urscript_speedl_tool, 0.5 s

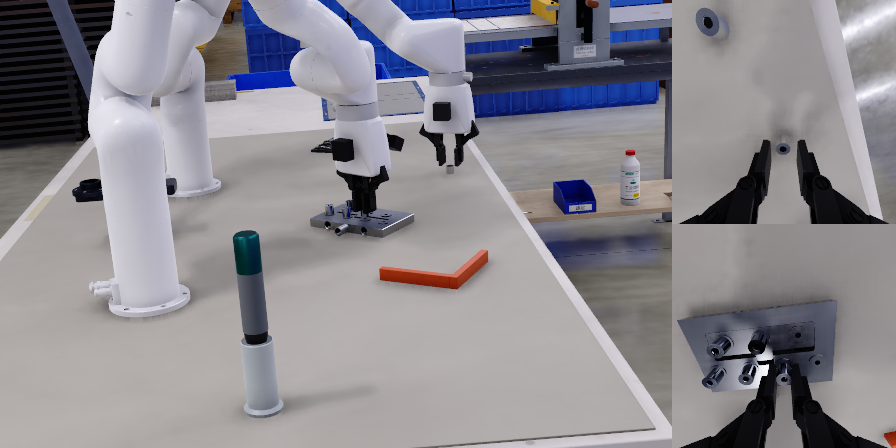R 12 530 1832, 1 100 0, 72 -1 -69, 15. L 202 545 2176, -1 100 0, 92 0 -39, 28. Camera 588, -2 30 95, 100 7 0

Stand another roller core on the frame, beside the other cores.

speedl(in_tool([0.001, 0.000, 0.009, 0.00, -0.01, 0.00]), a=5) # right
rq_move(255) # right
speedl(in_tool([0.001, 0.000, 0.015, -0.02, 0.00, 0.00]), a=5) # left
rq_move(255) # left
